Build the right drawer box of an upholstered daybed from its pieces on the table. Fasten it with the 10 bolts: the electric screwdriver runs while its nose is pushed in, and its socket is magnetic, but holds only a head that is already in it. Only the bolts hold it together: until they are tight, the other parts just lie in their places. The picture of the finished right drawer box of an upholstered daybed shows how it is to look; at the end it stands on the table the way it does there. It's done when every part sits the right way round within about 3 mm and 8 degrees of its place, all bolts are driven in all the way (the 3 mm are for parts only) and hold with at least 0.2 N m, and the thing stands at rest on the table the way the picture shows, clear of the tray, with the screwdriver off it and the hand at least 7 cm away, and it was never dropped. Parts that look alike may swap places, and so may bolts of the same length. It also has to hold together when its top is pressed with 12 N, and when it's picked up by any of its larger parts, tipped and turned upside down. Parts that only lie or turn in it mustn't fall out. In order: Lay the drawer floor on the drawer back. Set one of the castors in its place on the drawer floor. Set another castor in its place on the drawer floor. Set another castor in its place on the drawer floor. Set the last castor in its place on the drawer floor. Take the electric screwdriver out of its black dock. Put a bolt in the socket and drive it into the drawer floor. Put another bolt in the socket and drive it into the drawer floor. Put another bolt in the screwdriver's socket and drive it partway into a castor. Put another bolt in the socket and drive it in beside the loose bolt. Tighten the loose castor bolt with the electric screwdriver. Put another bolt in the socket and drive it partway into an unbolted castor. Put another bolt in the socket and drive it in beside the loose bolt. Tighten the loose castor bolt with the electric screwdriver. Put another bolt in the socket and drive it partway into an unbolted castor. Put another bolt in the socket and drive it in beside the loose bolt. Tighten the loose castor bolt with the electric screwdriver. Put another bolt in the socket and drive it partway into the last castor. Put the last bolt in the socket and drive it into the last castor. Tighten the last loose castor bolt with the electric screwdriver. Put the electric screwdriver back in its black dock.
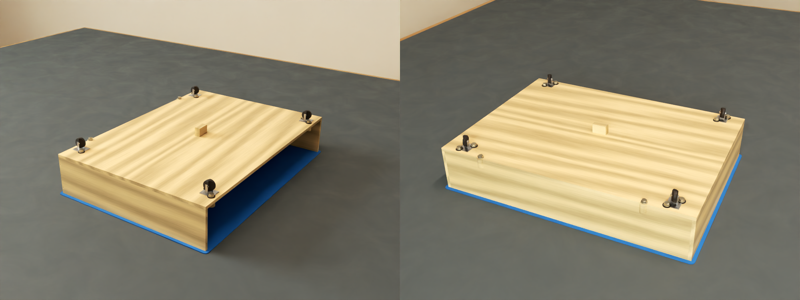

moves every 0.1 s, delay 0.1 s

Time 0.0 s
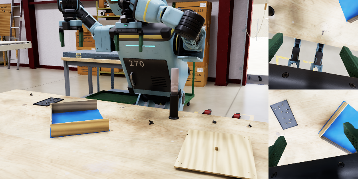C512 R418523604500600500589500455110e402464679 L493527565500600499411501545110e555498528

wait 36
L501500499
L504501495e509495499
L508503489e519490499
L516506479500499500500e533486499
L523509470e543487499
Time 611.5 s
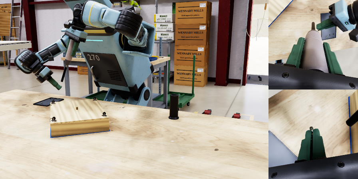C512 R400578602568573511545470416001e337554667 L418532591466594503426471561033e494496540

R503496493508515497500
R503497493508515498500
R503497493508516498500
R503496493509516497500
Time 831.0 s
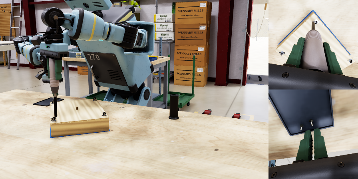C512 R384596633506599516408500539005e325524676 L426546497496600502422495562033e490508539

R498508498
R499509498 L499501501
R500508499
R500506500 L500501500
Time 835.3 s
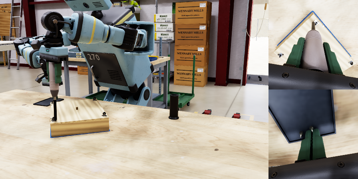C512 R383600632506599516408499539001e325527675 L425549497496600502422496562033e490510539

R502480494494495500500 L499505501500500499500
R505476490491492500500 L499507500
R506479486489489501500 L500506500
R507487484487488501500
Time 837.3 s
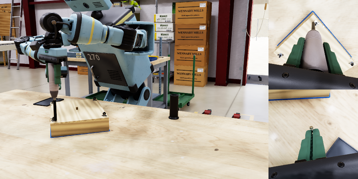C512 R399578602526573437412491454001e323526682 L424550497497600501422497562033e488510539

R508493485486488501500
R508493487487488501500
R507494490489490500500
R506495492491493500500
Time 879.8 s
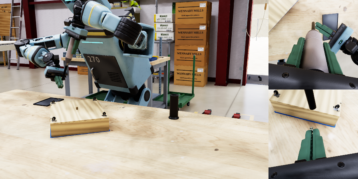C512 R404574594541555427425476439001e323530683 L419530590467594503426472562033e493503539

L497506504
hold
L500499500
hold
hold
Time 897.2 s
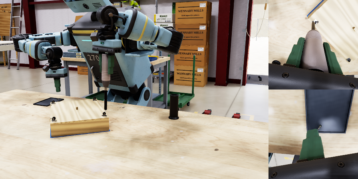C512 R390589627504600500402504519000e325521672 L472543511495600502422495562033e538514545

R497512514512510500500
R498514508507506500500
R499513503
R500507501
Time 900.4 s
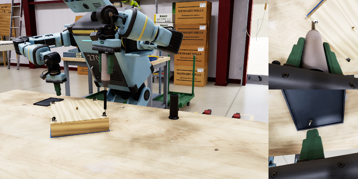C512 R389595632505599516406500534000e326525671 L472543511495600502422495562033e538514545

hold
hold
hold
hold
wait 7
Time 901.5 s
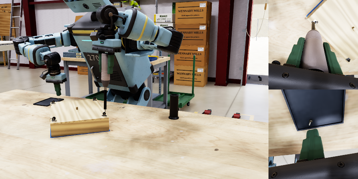C512 R389595632505599516406500534000e326525671 L472543511495600502422495562033e538514545

hold
hold
hold
hold
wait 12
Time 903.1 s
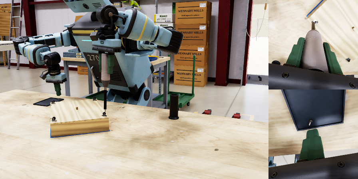C512 R389595632505599516406500534000e326525671 L472543511495600502422495562033e538514545

hold
hold
hold
hold
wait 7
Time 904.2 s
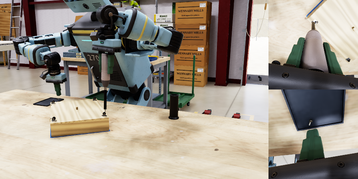C512 R389595632505599516406500534000e326525671 L472543511495600502422495562033e538514545

hold
hold
hold
hold
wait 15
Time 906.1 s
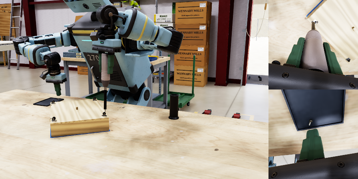C512 R389595632505599516406500534000e326525671 L472543511495600502422495562033e538514545

hold
hold
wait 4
L500501500
L501504501
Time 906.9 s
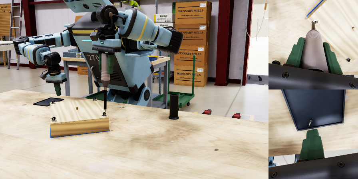C512 R389595632505599516406500534000e326525671 L472543511495600502422495562033e538514545

R500502500 L503506502500500499500
R501506498 L503507502
R502509497 L502506501
R501508497 L501504501
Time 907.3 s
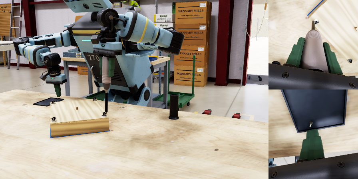C512 R389597632505599516406500534000e326526671 L473546511496600502422495562033e539515545

R499506495 L500502501
R497503493 L499501500
R497500493 L500501500
R498497496 L500501500
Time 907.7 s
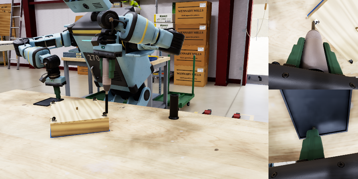C512 R388599630505599516406500534000e327528669 L473547511496600502422496562033e540516545

R500495499500500500514
R501491502500500500510 L500502500
R501490503e498491500
R500494502
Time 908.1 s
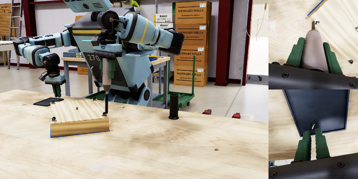C512 R388596629505599516406500534010e327526669 L473547511496600502422495562033e540516546

hold
hold
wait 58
L500500500
L500497500
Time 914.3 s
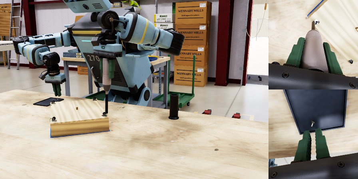C512 R388595630505599516406500534010e326525669 L473547511496600502422495562033e540516545

hold
L499498500
L499499500
L499500500
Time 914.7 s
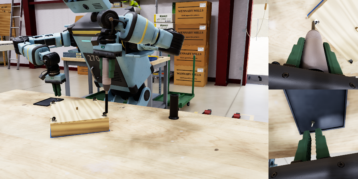C512 R388595630505599516406500534010e326525669 L472547511496600502422495562033e539516545

L500501500
L500502500
hold
hold
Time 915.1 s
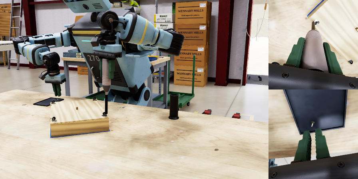C512 R388595630505599516406500534010e326525669 L472548511496600502422495562033e539516545

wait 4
L499500500
L499501500
L499502500
L500502500
hold
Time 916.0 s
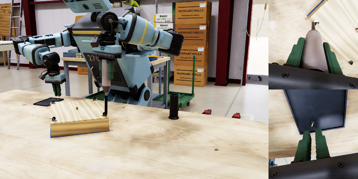C512 R388595630505599516406500534010e326525669 L472549511496600502422495562033e539517545

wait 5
L500499500
L500498500
L500497501
L500498501
L500500500
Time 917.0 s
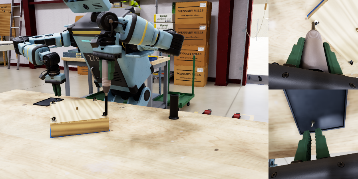C512 R388595630505599516406500534010e326525669 L472548511496600502422495562033e539517545

L500502500
hold
hold
hold
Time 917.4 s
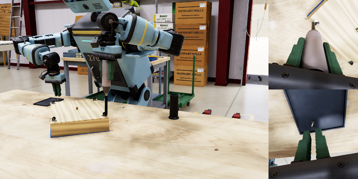C512 R388595630505599516406500534010e326525669 L472549511496600502422496562033e540517545

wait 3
L499502501
L498503501499500499500
L497505501
L498505500500500499500
L499505500
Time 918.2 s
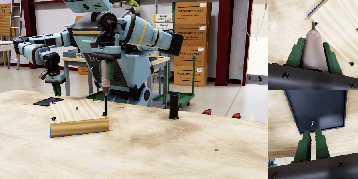C512 R388595630505599516406500534010e326525669 L472549512497600501422497562033e539517545

hold
hold
hold
hold
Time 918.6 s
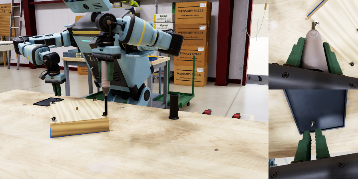C512 R388595630505599516406500534010e326525669 L471550512498600501421498562033e539517545

hold
hold
hold
hold
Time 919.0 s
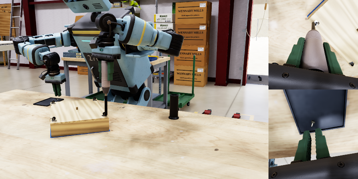C512 R388595630505599516406500534010e326525669 L471550512498600501421498562033e539517545

hold
hold
hold
hold
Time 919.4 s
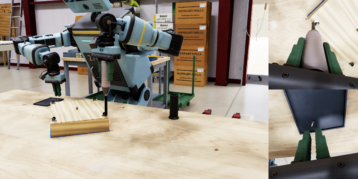C512 R388595630505599516406500534010e326525669 L471550512498600501421498562033e539517545

hold
hold
hold
hold
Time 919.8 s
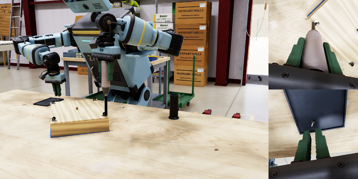C512 R388595630505599516406500534010e326525669 L471550512498600501421498562033e539517545

hold
hold
hold
hold
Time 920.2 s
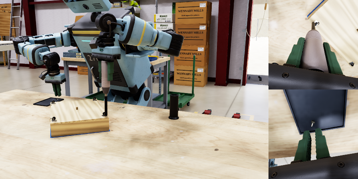C512 R388595630505599516406500534010e326525669 L471550512498600501421498562033e539517545

hold
hold
L500502500
L500501500
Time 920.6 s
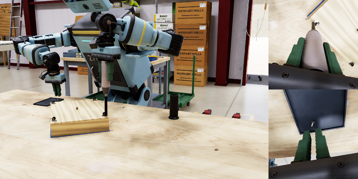C512 R388595630505599516406500534010e326525669 L471550512498600501421498562033e539517545

L500500500
L500500500
hold
hold
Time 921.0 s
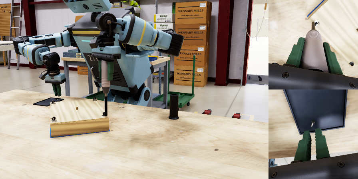C512 R388595630505599516406500534010e326525669 L471549512497600501422498562033e539517545

hold
hold
hold
hold
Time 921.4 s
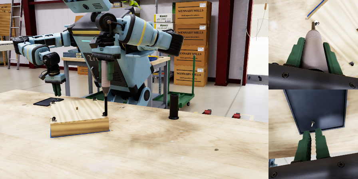C512 R388595630505599516406500534010e326525669 L471549512497600501422498562033e539517545

L501498500
R501498500500503500500 L502480499e498491499
R501496500500507500500 L501459500
R501493501500511500500 L493460512500500502500
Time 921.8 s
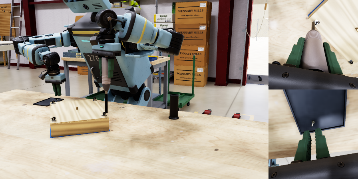C512 R388595630506599516407500537010e326525669 L472544511497600501421497562033e539516545

R502492502500514500500 L483476525500500503500e497487499
R502495501500514500500 L477489533500500504500
R502501501500514500500 L475494538500500505500
R501507501500509500500 L473496540501500505500e494497498
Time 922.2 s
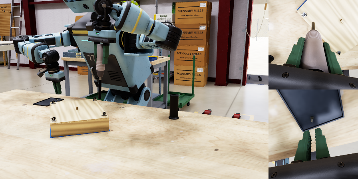C512 R389592630509599514416500555010e326524671 L464534523492600501422494562033e536510544

R500510501500503500500 L472495541501500505500
R500508501 L472496542501500505500
L472498542501500505500
L472496542501500505500e482495494
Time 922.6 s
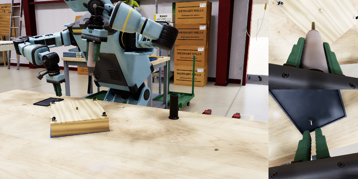C512 R389596631510598514420499559010e326525672 L452533541485599502422488562033e532509543

L471496543500500505500
L471495543500500505500
L471494542501500505500
L472496541501500505500e470492495
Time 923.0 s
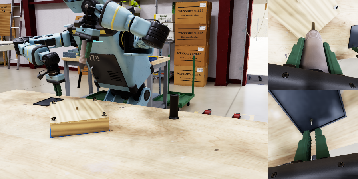C512 R389595630510599514420500559010e326526672 L440531560478598502423482562033e522507540

L472497541501500505500
L473497541501500505500
L473497540500500505500
R500500500 L474498538500500505500
